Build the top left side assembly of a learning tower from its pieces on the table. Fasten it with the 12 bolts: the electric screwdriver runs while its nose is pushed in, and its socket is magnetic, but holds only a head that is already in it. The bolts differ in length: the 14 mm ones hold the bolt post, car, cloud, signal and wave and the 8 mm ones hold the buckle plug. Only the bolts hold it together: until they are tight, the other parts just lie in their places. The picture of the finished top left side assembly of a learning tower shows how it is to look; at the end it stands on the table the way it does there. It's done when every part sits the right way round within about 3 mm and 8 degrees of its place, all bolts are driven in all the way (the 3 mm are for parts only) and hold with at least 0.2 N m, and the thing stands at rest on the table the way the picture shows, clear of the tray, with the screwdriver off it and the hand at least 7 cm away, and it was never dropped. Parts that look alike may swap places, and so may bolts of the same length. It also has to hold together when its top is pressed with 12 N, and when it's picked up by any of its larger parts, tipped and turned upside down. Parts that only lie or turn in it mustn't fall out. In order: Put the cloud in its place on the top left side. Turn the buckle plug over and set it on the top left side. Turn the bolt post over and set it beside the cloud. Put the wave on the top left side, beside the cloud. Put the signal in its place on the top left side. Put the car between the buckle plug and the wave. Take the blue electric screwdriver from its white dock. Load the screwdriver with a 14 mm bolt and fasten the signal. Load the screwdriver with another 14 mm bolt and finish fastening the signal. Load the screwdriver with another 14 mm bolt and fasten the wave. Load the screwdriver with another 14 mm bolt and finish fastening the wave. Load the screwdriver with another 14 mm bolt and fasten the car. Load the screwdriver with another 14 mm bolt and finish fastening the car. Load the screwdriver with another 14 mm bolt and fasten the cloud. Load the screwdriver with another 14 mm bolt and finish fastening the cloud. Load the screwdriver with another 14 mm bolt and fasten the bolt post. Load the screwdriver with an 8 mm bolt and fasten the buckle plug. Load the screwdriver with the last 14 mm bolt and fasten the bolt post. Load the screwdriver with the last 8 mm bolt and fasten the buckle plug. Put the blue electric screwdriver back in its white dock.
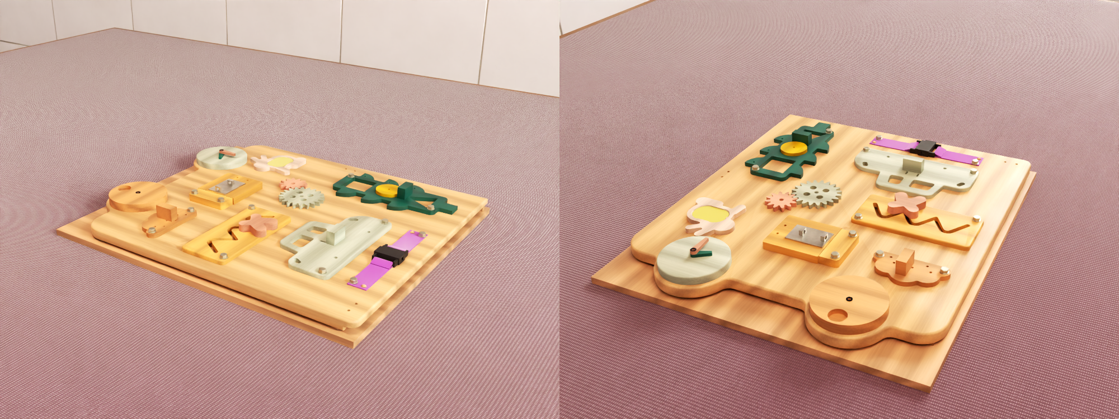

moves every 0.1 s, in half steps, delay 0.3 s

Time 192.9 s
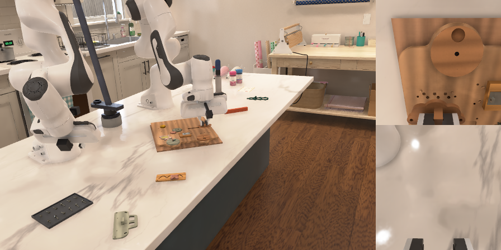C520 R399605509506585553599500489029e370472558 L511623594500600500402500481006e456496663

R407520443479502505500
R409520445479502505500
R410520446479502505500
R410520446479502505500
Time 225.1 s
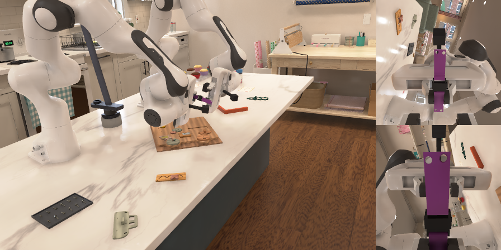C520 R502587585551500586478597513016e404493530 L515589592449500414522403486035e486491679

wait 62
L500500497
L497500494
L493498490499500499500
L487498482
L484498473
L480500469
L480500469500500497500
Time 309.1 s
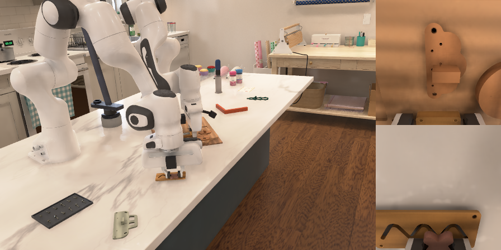C520 R481634504503600499600497498027e412496534 L498632592500600500520500402049e450500659

R503450517501514501500 L499470501
R505464535503526500500 L503460506500502500500
R511478552503538500500 L509454511500506500471
R512490565501548501500 L522458529500512500500
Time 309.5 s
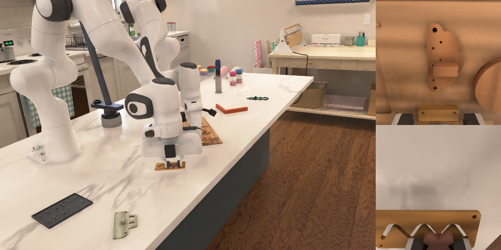C520 R481623505504600499600496494027e407491538 L498629593500600500520500402049e449499661

R512496571501552501500 L530468546501520501500
R512498573501554501500 L545484566501528501500
R514498572501554501500 L555494578500532500500
R515498573501554501500 L561500584500534500500e532480528
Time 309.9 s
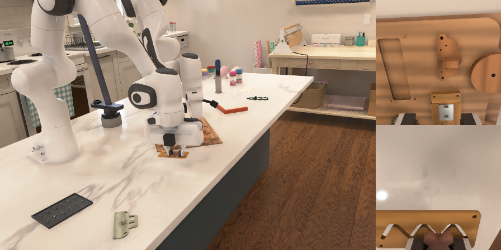C520 R483619516503600500593497464027e406487544 L501620597500600499513499401036e451492667

R514498575500554500500 L561500584501534499500
R512498573500554500500 L559500585501534499500
R512498573503554500500 L561500584500534500500
R511498572503554500500 L558502584501534501500
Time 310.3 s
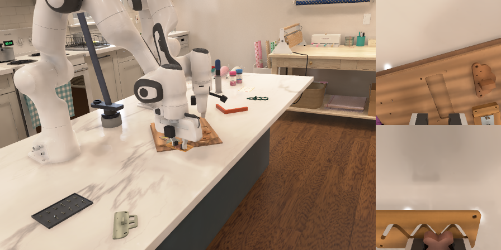C520 R486619532502600500571498429027e407486552 L513619613500600499488499401020e457487674

R511498575501554501500 L558500587503534500500
R512498573501554501500 L558498587501534499500
R512498573501554501500 L558500587500534500500
R512498573501556501500 L559502585500534500500
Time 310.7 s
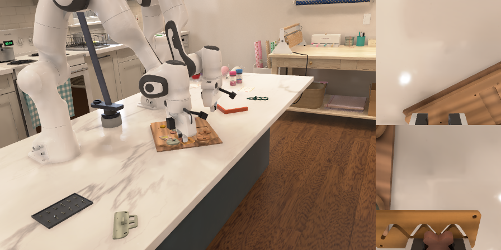C520 R489618548502600500536499407027e408485559 L526619632500600500463500407020e465483681

R514498575501556499500 L559500585500534500500
R512500573500554500500 L559500585500534500500
R511500572501554501500 L559500585501534499500e526500517
R512500573501554501500 L559500585501534499500
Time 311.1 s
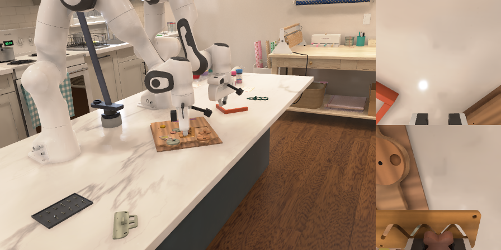C520 R492618564501600500494500400027e409486566 L538619650500600500439500421020e473481687

R512498573500554500500 L559500585500534500500
R511500575500554500500 L559500585500534500500
R512498573501556499500e502510544 L558502584501534499500
R512498573503556500500 L558500584501534499500
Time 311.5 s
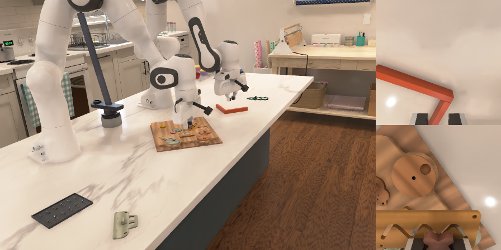C520 R494618579501600500454500411027e410487574 L551618669500600499420500439020e479481692

R512498573500554500500 L559500583500534500500
R514500572500554500500 L559500585500534500500
R514500572500552500500 L559500585501534499500e537514511
R511504561500546500500 L559500585501534499500
